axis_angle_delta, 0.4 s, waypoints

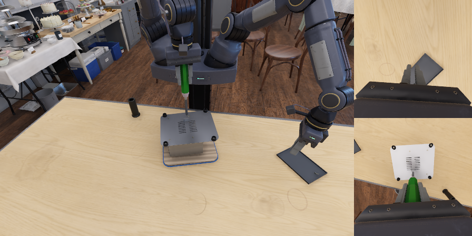R 439 47 319, 1 0 -100, 36 -93 0, 27. L 496 458 95, 10 -20 -97, -95 26 -15, 10. Camera 1000 199 657, -71 -25 -66, -26 96 -8

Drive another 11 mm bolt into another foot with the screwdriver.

right position: -0.8 -8.5 0.0; rotation: -0.85 0.37 -0.38 0.3; gripper: 0.0
left position: 1.8 8.8 -3.0; rotation: 0.97 -0.10 -0.22 28.4
